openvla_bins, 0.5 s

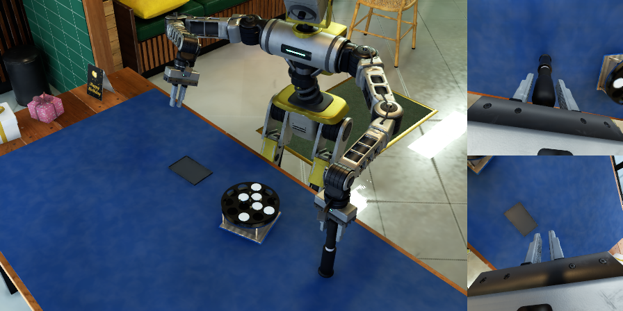R -201 -182 1790, -24 92 31, -86 -5 -51, 16. L 278 216 1460, 2 77 63, -67 -46 58, 46. Base. Camera 1280, -1 -77 -64

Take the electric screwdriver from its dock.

128 128 128 128 128 128 36 128 126 127 128 129 128 57 128 128 128
